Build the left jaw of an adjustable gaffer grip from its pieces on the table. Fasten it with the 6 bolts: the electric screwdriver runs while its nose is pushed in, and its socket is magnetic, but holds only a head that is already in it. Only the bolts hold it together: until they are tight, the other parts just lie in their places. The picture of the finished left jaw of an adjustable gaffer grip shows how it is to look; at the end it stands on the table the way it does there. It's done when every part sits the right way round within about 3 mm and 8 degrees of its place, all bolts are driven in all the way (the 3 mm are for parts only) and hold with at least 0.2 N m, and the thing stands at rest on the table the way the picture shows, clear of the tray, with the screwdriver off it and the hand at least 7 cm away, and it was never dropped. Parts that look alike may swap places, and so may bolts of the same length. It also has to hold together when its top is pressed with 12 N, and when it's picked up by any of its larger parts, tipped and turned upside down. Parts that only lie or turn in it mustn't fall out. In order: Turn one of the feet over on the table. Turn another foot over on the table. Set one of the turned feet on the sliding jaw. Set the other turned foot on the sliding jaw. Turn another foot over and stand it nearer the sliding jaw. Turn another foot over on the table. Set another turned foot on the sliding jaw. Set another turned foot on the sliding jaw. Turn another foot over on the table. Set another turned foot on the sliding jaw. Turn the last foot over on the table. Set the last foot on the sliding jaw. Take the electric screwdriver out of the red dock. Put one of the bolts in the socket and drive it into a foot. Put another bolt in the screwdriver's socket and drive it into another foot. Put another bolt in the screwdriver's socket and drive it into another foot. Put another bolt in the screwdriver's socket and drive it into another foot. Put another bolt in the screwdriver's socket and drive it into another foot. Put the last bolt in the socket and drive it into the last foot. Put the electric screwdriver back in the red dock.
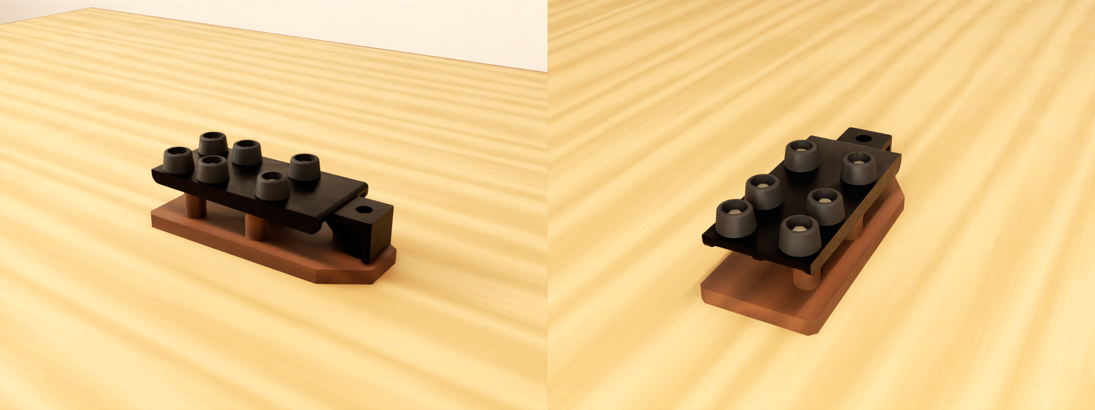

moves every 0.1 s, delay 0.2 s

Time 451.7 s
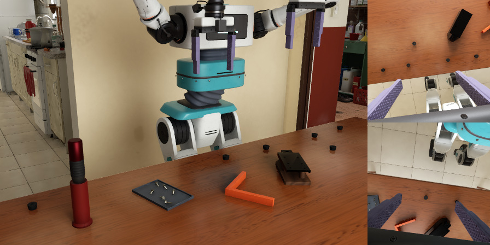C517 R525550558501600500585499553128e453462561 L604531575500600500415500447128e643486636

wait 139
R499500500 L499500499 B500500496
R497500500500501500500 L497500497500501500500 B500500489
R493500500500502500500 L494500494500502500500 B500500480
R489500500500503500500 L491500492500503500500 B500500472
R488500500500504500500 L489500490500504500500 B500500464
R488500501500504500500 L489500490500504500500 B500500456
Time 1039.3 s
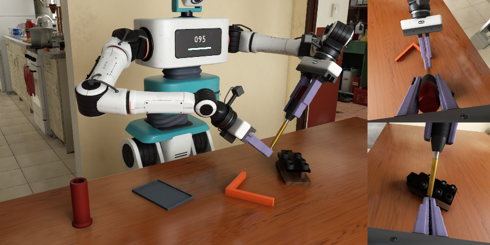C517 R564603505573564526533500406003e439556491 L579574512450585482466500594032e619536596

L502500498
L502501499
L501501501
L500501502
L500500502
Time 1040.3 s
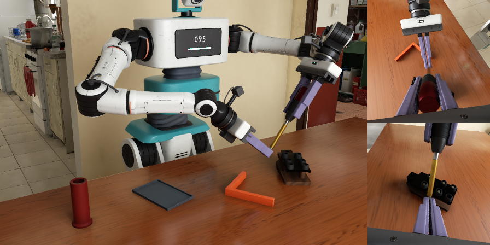C517 R563603505573564525533500406003e439556491 L579575511450585482466500594032e619536596

L501500498
L502501499
L501501500
L500502501
L500501502
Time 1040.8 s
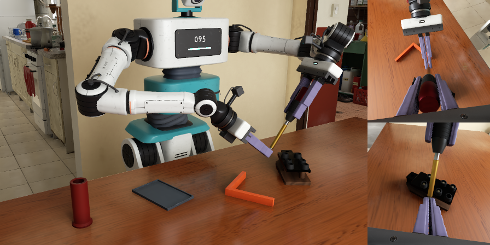C517 R563603505573564525533500406003e439556491 L579575511449585483467499594032e618536595

L499501501
L499501499
hold
hold
hold
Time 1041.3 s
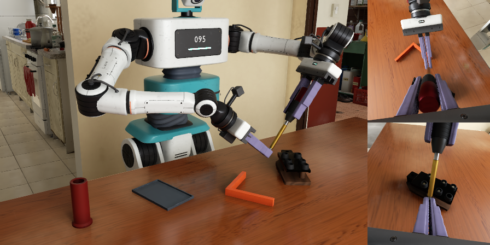C517 R563603505572564525533500406003e439556491 L579575511450585483466499594032e618536595

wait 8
L499501500
L498502500
L498503499
L497503499
L497503499
L496504499
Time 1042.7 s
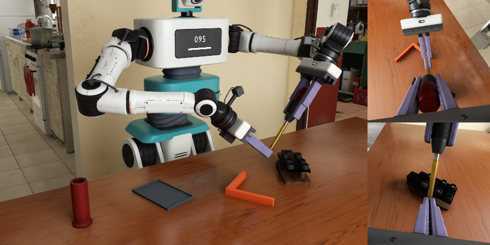C517 R563603505572564525533500406003e439556491 L578575511450585483466500594032e618536595

hold
L497503499
hold
L499500500
L501498501
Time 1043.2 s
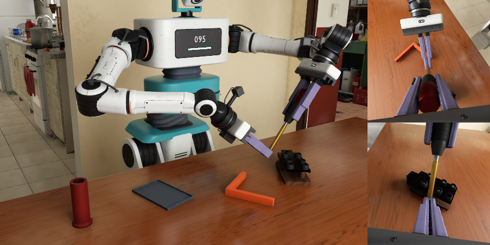C517 R563603505572564525533500406003e439556491 L578576511450585483466500594032e618537595

L501498501
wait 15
R500499500500500500514
R500500500500500500509
hold
hold
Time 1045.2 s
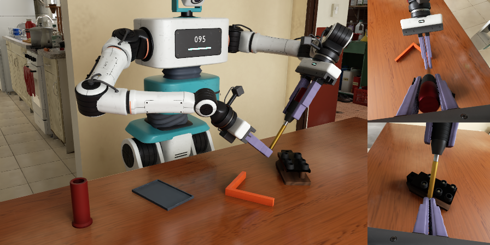C517 R563603505572564525533500406003e439556491 L578575511450585482466500594032e618536596

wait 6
R500500500
hold
hold
hold
L503494501
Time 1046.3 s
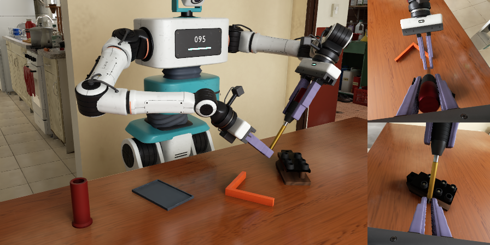C517 R563603505573564525533500406012e439556491 L578576511450585482466500594032e618536595

L506488502500500499500
L506485496502499493500
R500500500500500500495 L503485487505500486500
R500497502 L496489478508500479500
R501493505500502500500 L492494471509500474500
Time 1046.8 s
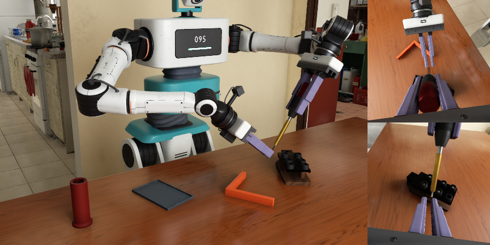C517 R564603506573564525533500406012e439556491 L580570509459590485466500594032e616530590

R513494513500505500500 L492498471509500474500
R527497522500507500500 L493502476507500478500
R537499528499509500500 L496507485504500486500
R540500530499510500500 L499510493501500493500
R535503526500509500500 L500508498
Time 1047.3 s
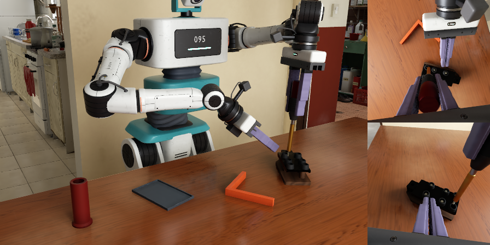C517 R574601514574564518524499403004e449558491 L576570496498600500466500594032e594517568

R526506520500507500500
R515511512500504499500e516510508 L500500500500500500500
R506516504 L500499500
R500515500
R499509500500500500500
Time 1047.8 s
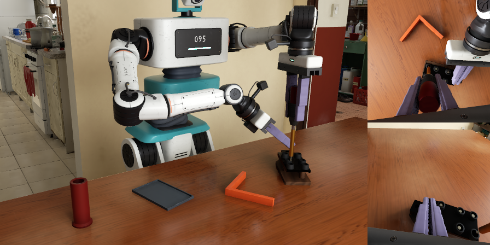C517 R586606523576564510514499401004e462565495 L576573496501600500466500594032e593518568

R500505499
hold
hold
hold
hold
hold
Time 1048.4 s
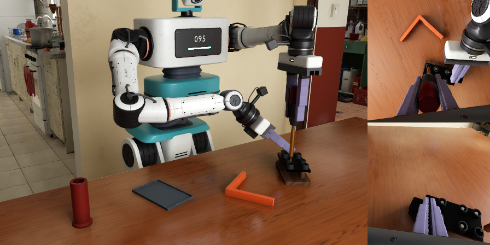C517 R586608523576564510514499401004e462566496 L576573495501600500466500594032e593518568

R499503500
R499505500
R499507500
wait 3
R498508500
hold
Re500510506
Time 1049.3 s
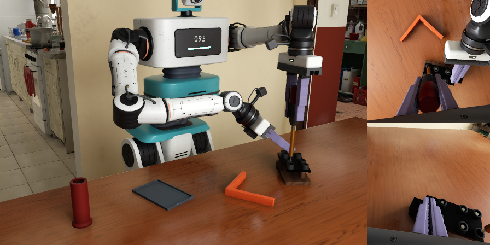C517 R586608523577563510514499401004e462567496 L576573496501600500466501594032e593518568

R498509499
hold
hold
hold
hold
hold
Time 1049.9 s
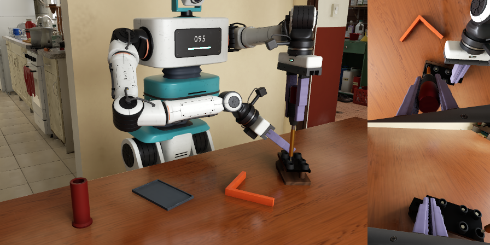C517 R586608523578562511514499401004e461569497 L576573496501600500466501594032e593518568

hold
hold
hold
hold
hold
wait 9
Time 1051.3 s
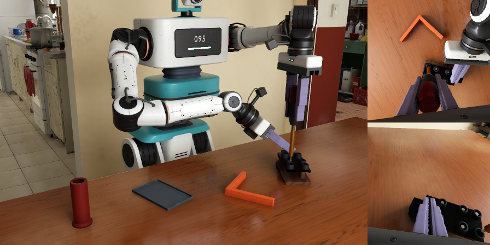C517 R586608523578562511514499401004e461569497 L576573496501600500466501594032e593518568

L500502499
L501504499
R498510500 L501505499
L501505500
L500504500
L500504500
hold
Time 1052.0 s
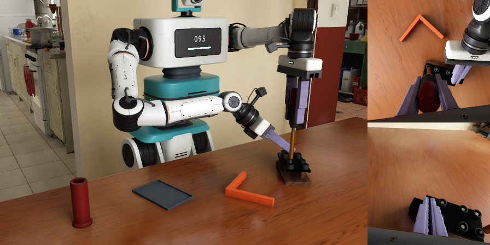C517 R586608523578562510514499401004e461569497 L576575495501600500466501594032e594519568

L501501499
hold
hold
hold
hold
